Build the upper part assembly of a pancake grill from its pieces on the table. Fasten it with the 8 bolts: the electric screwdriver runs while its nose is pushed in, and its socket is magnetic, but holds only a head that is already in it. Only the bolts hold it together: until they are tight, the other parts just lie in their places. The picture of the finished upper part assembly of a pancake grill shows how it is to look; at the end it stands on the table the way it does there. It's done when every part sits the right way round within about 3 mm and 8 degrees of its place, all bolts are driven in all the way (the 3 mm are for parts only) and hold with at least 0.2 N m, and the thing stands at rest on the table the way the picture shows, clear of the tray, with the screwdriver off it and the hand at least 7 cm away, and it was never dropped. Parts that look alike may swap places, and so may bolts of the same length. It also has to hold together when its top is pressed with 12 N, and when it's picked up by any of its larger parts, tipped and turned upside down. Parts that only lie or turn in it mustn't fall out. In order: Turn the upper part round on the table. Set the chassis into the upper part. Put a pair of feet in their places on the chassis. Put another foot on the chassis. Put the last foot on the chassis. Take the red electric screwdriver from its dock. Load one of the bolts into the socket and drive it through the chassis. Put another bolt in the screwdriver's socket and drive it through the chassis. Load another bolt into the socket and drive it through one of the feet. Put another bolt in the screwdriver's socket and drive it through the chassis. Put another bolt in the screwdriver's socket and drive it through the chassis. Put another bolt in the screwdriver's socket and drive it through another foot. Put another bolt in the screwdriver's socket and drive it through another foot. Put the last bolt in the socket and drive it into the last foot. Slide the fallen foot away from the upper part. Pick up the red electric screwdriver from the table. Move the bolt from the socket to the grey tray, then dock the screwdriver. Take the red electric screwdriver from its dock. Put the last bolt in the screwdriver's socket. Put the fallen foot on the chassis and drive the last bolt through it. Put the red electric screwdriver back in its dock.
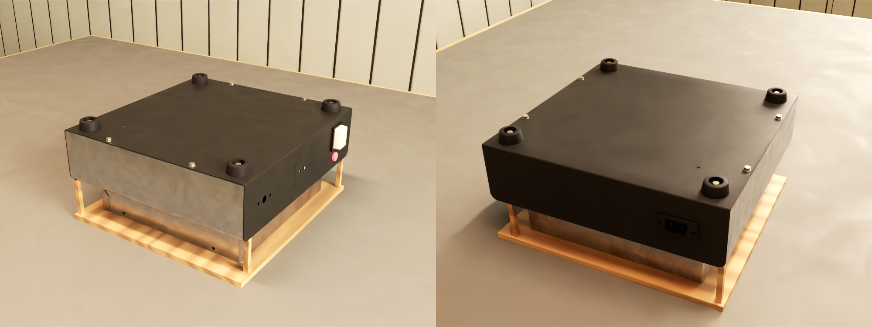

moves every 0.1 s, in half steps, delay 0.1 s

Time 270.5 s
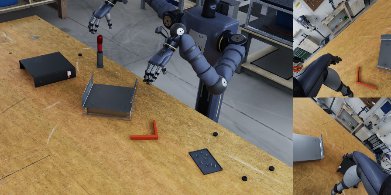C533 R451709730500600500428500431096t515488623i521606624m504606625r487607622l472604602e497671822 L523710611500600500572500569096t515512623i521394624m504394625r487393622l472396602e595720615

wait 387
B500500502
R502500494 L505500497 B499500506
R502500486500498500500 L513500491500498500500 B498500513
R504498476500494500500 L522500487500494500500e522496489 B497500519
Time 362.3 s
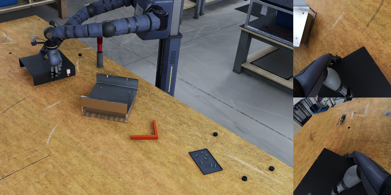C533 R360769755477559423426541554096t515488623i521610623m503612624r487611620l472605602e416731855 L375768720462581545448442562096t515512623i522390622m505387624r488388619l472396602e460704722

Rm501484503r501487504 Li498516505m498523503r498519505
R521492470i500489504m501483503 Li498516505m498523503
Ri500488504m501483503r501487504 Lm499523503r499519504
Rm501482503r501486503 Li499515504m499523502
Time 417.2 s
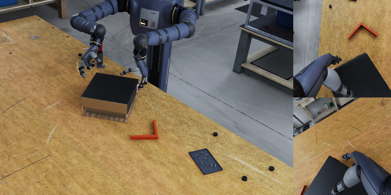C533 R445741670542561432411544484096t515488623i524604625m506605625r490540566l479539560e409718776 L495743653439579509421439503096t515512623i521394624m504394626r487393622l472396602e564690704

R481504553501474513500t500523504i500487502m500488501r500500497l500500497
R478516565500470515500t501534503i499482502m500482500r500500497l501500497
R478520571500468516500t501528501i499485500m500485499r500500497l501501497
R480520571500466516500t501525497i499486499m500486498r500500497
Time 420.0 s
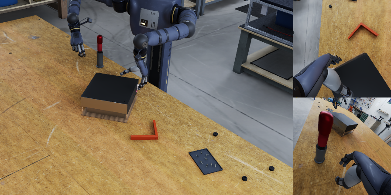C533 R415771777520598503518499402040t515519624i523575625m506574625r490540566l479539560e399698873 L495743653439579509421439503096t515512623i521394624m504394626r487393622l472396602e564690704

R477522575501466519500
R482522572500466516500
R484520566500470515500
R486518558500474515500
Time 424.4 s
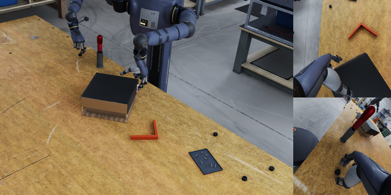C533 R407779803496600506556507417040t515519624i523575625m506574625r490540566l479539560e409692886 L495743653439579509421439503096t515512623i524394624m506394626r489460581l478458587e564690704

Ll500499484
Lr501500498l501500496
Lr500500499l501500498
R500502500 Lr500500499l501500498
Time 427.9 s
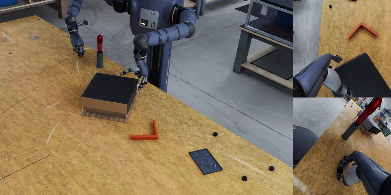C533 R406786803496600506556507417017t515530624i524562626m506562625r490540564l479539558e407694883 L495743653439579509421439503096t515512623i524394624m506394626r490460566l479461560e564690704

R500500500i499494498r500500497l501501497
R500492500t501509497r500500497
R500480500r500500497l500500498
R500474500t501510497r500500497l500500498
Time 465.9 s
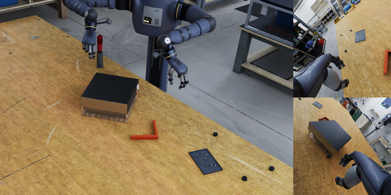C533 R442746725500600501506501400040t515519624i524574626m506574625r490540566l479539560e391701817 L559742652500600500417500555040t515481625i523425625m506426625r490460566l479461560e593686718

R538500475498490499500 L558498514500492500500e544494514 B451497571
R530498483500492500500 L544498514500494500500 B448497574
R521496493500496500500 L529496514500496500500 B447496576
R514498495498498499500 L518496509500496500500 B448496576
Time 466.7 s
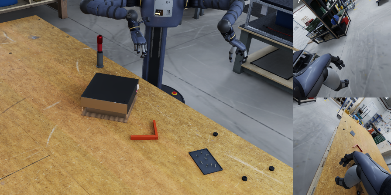C533 R508746738499600500552500415040t515519624i524574626m506574625r490540566l479539560e421701794 L646742728500600500401500510040t515481625i523425625m506426625r490460566l479461560e648686801

R457502505501508498500e473494530 L453502466500508500500 B475499534
R451502505500510500500 L447504460500510500500 B485499522
R445502506500510500500 L440502454500512500500 B495499509
R447506504502510501500 L446504456501510498500 B503499507
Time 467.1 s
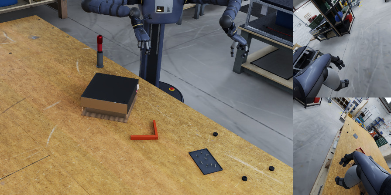C533 R510746746499600499555499416040t515519624i524574626m506574625r490540566l479539560e423700798 L648742740499600500400499508040t515481625i523425625m506426625r490460566l479461560e648685819

R468502502 L467502470 B512500513
R502500499502500501500 L502502499500500500500 B521500526
R533500493502494501500 L536502520499494502500 B529500536
R546502490500492500500 L550506530499492502500 B537501546
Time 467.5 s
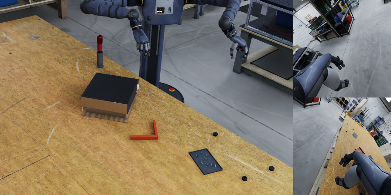C533 R512746739500600500556500417040t515519624i524574626m506574625r490540566l479539560e423701794 L650741736500600500400500506040t515481625i523425625m506426625r490460566l479461560e646686814

R544502491500492500500 L545504533502492501500 B544502555
R541500495500492500500 L536502535502492501500 B551503562
R536500497499492502500 L528500533500492500500e517494528 B556503567
R531500500499492502500e523494484 L527500530500492500500 B561504572
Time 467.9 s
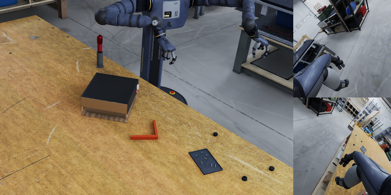C533 R551746719500600500573500432040t515519624i524574626m506574625r490540566l479539560e449701756 L686742747500600500401500483040t515481625i523425625m506426625r490460566l479461560e666686821

R527500501500494500500 L522500527e513498522 B565505577
R524498503500496500500 L518500526499496502500 B568505581
R519502505500496500500 L513506522499496502500 B570505582
R513496504 L508498515500496500500 B571506582
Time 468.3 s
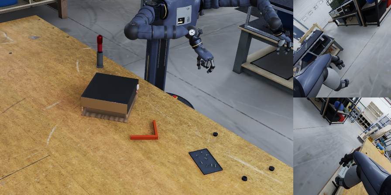C533 R602747702499600500589500454040t515519624i524574626m506574625r490540566l479539560e494701713 L725742764500600500409500458040t515481625i523425625m506426625r490460566l479461560e687686832

R505500504 L503500511 B570506582
L501500504 B568506579
R496498501 L499500496500502500500 B566505575
R490498497500502500500 L497498487 B563505571
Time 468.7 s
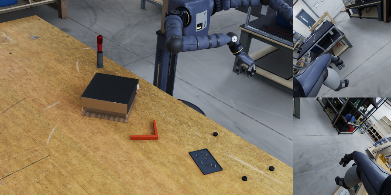C533 R655747696500600500598500478040t515519624i524574626m506574625r490540566l479539560e548701680 L759742788500600500423500436040t515481625i523425625m506426625r490460566l479461560e705686844

R485500494500504500500e485492500 L498498479500504500500 B558504566
R482500491500504500500 L498498477500504500500 B552504559
R478496488498506499500 L496500470500506500500 B545503551
R475498485500506500500 L497498466500506500500 B538502543
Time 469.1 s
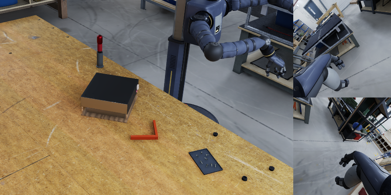C533 R695747698500600500600500495040t515519624i524574626m506574625r490540566l479539560e594700662 L781742805499600500435500424040t515481625i523425625m506426625r490460566l479461560e718685852

R472498480500508500500 L499496458499508498500 B531502534
R469498477500508500500 L499496452499508498500 B523502526
R468498474501508498500 L499498450500508500500 B514501515
R466498472501508498500 L498498446500508500500 B506501504
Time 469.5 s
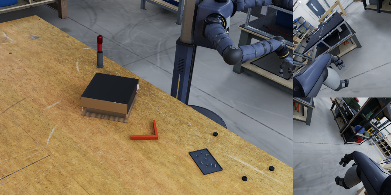C533 R710747698499600499600501499040t515519624i524574626m506574625r490540566l479539560e617700656 L792742809499600500438499421040t515481625i523425625m506426625r490460566l479461560e726686853

R465498470500508500500 L496494445501510498500 B502501499
R470498475500508500500 L497494451501508498500 B502501494
R478500482500506500500 L500500463500506500500 B504501488
R482500483500506500500 L503504466500506500500e498498468 B506501481
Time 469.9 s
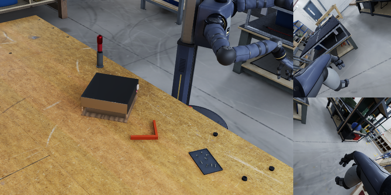C533 R704746690500600500600500492040t515519624i524574626m506574625r490540566l479539560e609701654 L793741795500600500433500426040t515481625i523425625m506426625r490460566l479461560e729687843

R481500480500506500500e473500501 L502502463500506500500 B509501474
R475500479500506500500 L497498458500506500500 B511501467
R474500480500506500500 L495496457500506500500 B512501461
R475502485499506502500 L494502461500506500500 B513500455
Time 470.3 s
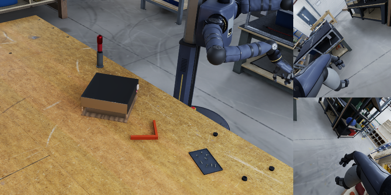C533 R694746678500600499598500480040t515519624i524574626m506574625r490540566l479539560e597701653 L796742771499600500424500435040t515481625i523425625m506426625r490460566l479461560e734686827

R477498485500506500500 L495500465500506500500 B516500450
R478500488500506500500 L493500467500506500500 B518500444
R478502488500506500500 L493500467 B519500438
R477500487500506500500 L491500466501506498500 B520499432
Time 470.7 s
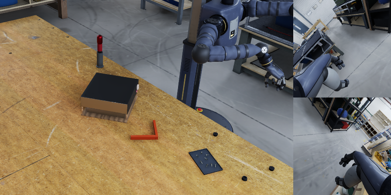C533 R678746663500600499593500462040t515519624i524574626m506574625r490540566l479539560e579701655 L795742736499600500414499450040t515481625i523425625m506426625r490460566l479461560e741687801

R474500489500504500500 L486498469501506498500 B522499428
R475500493500504500500 L487498472498504499500 B524499424
R481500495500504500500 L490500476500504500500 B525499420
R483500495500504500500 L489502478500504500500 B525498415
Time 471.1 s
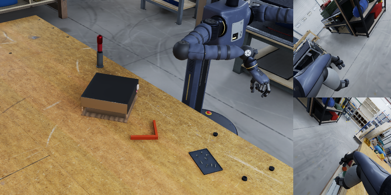C533 R654746646500600499582500442040t515519624i524574626m506574625r490540566l479539560e556701662 L785742691500600500405500470040t515481625i523425625m506426625r490460566l479461560e745688768

R480500497500504500500 L483500479500504500500 B526498412
R480500499500504500500 L482498483500504500500 B528498410
R487500501 L489498489 B529497409
R491500502500502500500 L492502490498502499500 B529497406
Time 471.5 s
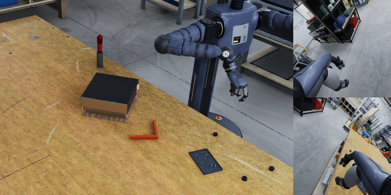C533 R624746635500600499563500423040t515519624i524574626m506574625r490540566l479539560e534701676 L762742644499600501400499497040t515481625i523425625m506426625r490460566l479461560e742689729

R491500502 L492500492 B529497406
R493498502 L492498498 B529497407
R496498501 L494498500 B529496407
B530496407
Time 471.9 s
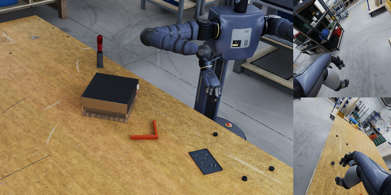C533 R591746631500600499540500409040t515519624i524574626m506574625r490540566l479539560e515701696 L726742603500600500403500523040t515481625i523425625m506426625r490460566l479461560e729689690

R500500500 L502500501 B530496410
R505500497 L508500502 B529496413
R509500496502498501500 L511498505 B528496414
R509500496 L511498505500498500500 B528497417
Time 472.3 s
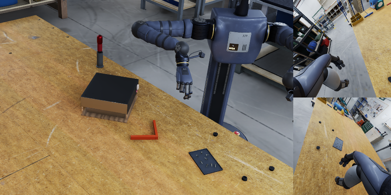C533 R560746636499600500515500401040t515519624i524574626m506574625r490540566l479539560e503701718 L682742573500600500413500549040t515481625i523425625m506426625r490460566l479461560e708689656

R507500496500498500500 L513498504 B528497420
R508500492 L516500502500496500500 B527497422
R508498492500498500500 L514500502 B526497424
R508498492500496500500 L516498502500498500500 B524497429
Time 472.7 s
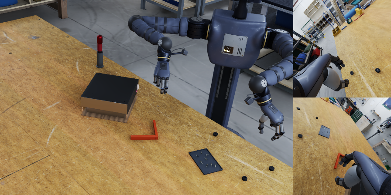C533 R534747645499600501492501400040t515519624i524574626m506574625r490540566l479539560e498701739 L639742556500600500426500567040t515481625i523425625m506426625r490460566l479461560e684689630

R508498492 L520498501500498500500 B523497433
R509500488498496499500 L523498500500496500500e515492500 B522497437
R510500486 L521500498500496500500 B521497440
R508500486500496500500 L522500496500496500500 B519498444
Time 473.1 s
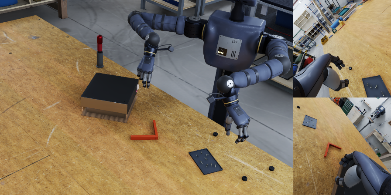C533 R515747657500600500474500403040t515519624i524574626m506574625r490540566l479539560e496701756 L602742550500600500439500579040t515481625i523425625m506426625r490460566l479461560e659688613

R508498486 L524498496500496500500 B517498449
R511498484500496500500 L526498497500496500500 B516498453
R510498486499496502500e494492484 L524498496500496500500 B514498456
R509500484500496500500 L522500494500496500500 B512498462
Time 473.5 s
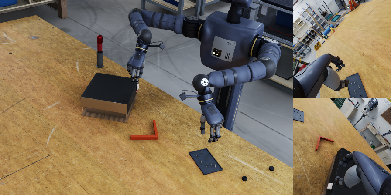C533 R503746666500600500462500408040t515519624i524574626m506574625r490540566l479539560e497702767 L576742549500600500450500586040t515481625i523425625m506426625r490460566l479461560e640688603

R509500482500496500500 L527502493500496500500 B511498467
R510500480500496500500 L532500490500496500500 B509498473
R510500478500494500500 L530498490500496500500 B507498479
R511500476500494500500 L532498488500494500500 B505498484
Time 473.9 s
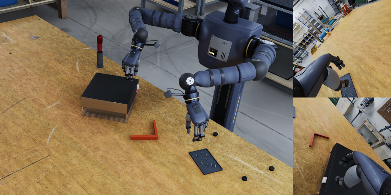C533 R496747670500600500457500410040t515519624i524574626m506574625r490540566l479539560e497701773 L563742549501600500455500589040t515481625i523425625m506426625r490460566l479461560e629687596

R510498478500496500500 L530500490500494500500 B503498488
R508498479500496500500 L530500490
R510498480499496502500 L527500491500496500500
R509498484499496502500 L523498492
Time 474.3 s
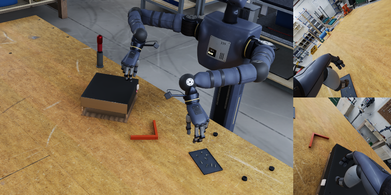C533 R496746668500600500458500409040t515519624i524574626m506574625r490540566l479539560e496701771 L564742548501600500454500589040t515481625i523425625m506426625r490460566l479461560e629687593

R505500489 L514498495500498500500
L507500498500498500500
R501500498 L502500499
L502500499
